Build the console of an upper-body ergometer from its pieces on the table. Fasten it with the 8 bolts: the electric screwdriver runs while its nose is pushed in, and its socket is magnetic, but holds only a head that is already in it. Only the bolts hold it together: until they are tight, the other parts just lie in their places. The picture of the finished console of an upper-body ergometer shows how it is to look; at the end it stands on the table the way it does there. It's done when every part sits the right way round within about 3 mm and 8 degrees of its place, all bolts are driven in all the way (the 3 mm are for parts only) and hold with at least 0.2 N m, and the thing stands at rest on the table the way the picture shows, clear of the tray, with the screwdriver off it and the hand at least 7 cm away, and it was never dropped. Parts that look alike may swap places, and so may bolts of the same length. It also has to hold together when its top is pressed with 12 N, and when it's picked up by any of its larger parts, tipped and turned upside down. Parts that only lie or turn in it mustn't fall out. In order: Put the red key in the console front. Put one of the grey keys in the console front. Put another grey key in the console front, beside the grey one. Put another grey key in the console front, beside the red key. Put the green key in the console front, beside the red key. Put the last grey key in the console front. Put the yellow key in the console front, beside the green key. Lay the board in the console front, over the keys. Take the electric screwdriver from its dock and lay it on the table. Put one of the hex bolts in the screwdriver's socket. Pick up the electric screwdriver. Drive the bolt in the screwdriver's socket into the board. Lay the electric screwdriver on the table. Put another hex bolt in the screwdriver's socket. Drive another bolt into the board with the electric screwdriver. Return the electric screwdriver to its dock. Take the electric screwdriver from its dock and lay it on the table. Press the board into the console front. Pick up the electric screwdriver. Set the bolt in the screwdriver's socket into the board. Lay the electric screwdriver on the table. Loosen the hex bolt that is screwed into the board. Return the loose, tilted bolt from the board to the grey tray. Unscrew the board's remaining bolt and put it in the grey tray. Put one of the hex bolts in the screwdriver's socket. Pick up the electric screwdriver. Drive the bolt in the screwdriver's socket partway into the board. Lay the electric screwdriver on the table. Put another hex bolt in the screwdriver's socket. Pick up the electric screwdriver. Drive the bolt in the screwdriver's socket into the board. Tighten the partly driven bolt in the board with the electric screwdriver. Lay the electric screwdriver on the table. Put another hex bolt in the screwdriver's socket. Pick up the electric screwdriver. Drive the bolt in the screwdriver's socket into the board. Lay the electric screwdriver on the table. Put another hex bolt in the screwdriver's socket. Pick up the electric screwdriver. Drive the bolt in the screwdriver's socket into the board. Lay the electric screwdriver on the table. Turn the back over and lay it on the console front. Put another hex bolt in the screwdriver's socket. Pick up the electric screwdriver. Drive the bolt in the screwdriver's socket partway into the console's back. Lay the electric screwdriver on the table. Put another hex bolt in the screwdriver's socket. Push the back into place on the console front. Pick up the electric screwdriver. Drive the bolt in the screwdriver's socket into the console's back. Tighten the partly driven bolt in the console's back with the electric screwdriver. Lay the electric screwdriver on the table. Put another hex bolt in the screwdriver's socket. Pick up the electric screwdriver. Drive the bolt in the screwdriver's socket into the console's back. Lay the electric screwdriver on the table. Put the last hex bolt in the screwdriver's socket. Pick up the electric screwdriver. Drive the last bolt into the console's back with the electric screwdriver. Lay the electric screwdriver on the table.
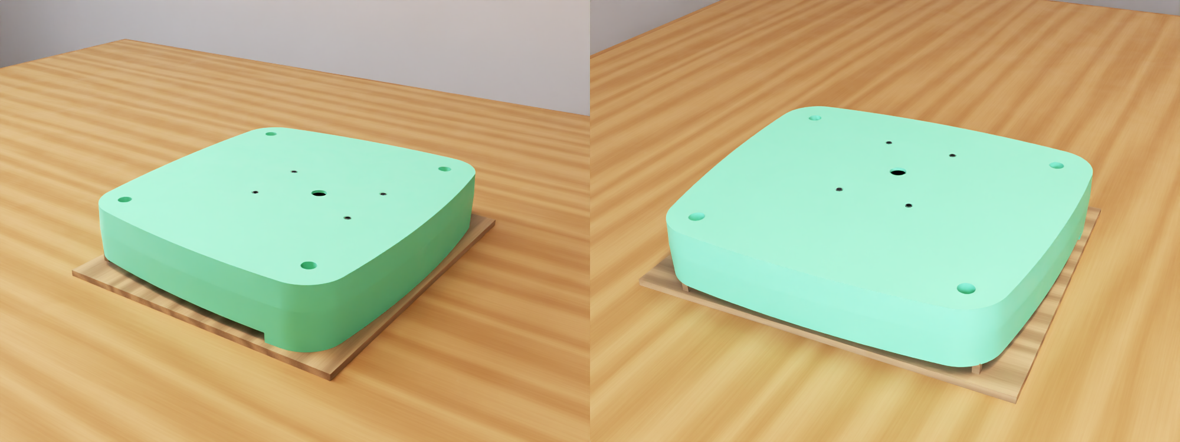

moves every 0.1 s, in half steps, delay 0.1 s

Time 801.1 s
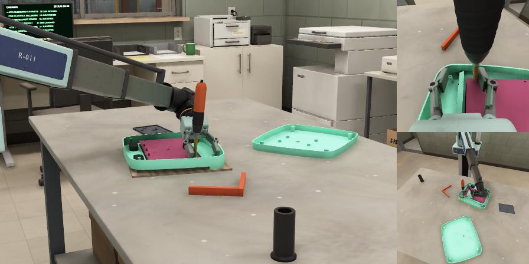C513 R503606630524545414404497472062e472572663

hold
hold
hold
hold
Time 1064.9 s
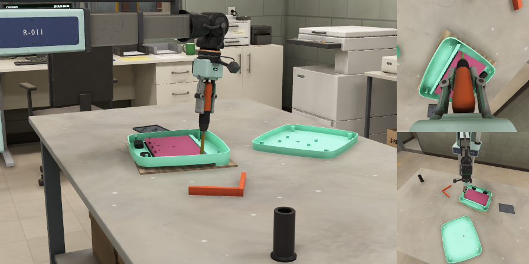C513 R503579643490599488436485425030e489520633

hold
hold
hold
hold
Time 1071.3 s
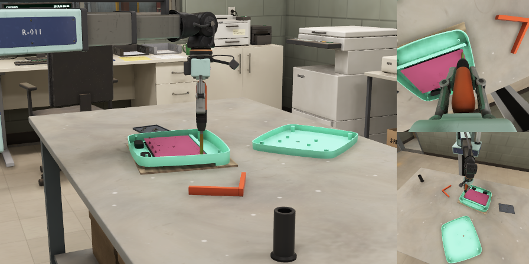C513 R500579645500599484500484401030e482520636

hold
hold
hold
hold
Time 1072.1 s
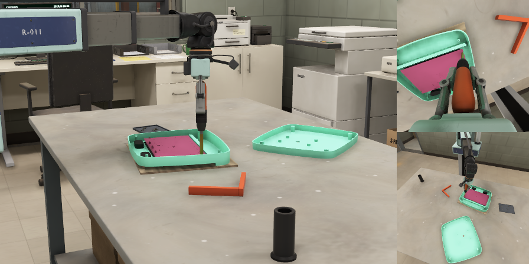C513 R500579645500599485500485401030e482520636

hold
hold
hold
hold
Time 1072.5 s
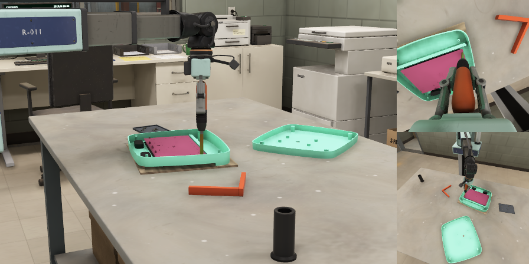C513 R500579645500599484500484401030e483520637

hold
hold
hold
hold
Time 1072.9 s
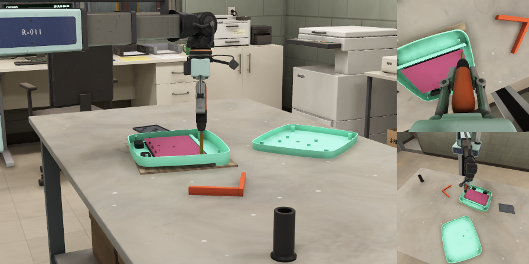C513 R500579645500599485500485401030e482520636

hold
hold
hold
hold
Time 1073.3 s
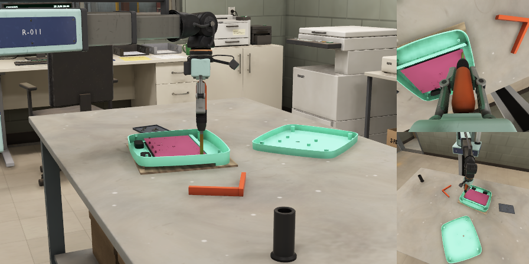C513 R500579645500599485500485401030e482520636

hold
hold
hold
hold
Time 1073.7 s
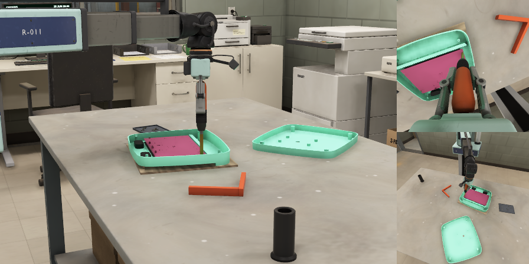C513 R500579645500599485500485401030e482520636

hold
hold
hold
R507524508506502500500
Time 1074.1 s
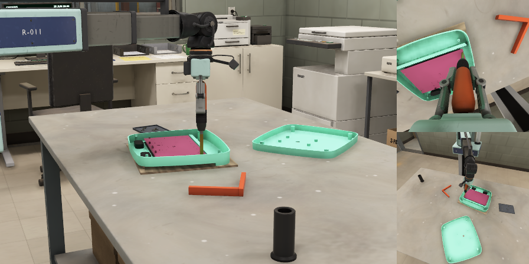C513 R500579645500599485500485401030e482520636

R510524509506506500500
R510524509504510499500
R511524511504512499500
R511524511504514499500
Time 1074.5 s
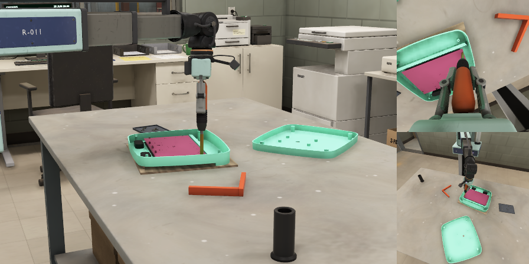C513 R500579645499599484496484401030e483520637

R513524510502516499500
R515524511502516499500
R516524513500518500500
R516524513498518501500
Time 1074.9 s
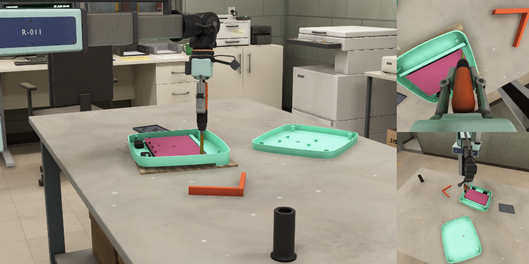C513 R501579645497599484487483402030e484521637

R517526515498518501500
R517524515497516499500
R519524516496516500500
R519526516496516501500
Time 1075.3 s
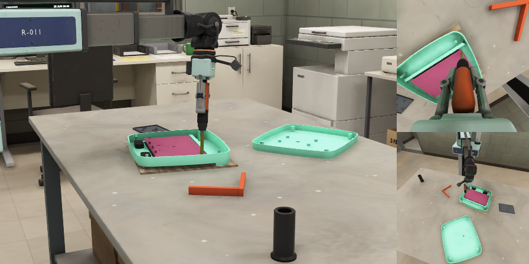C513 R501579645496598483477483404030e485521638

R519526516494516502500
R519526516494514502500
R518524519494510500500
R517524517494506500500
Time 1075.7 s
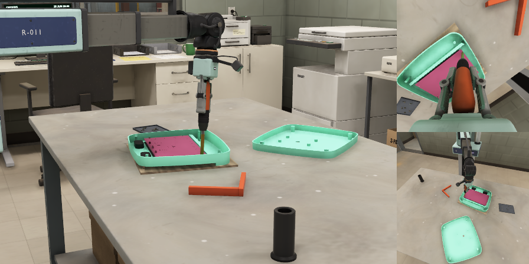C513 R502579645494598483468482407030e487521638

hold
hold
hold
hold
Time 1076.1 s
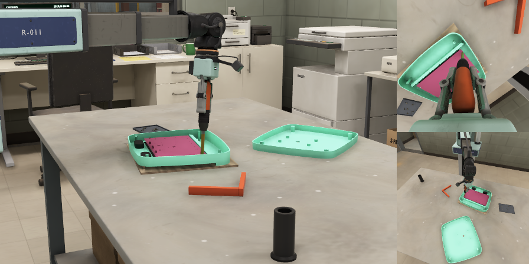C513 R503579645493598483466481408030e488521639

hold
hold
hold
hold
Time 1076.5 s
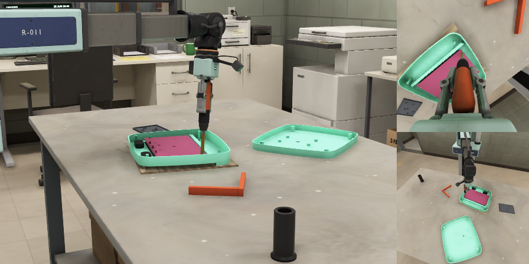C513 R503579645493598483466482408030e488521639

hold
hold
hold
hold
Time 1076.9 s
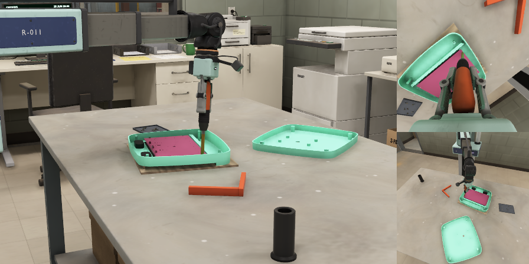C513 R503579645493598483466482408030e488521639

hold
R513524516
hold
hold
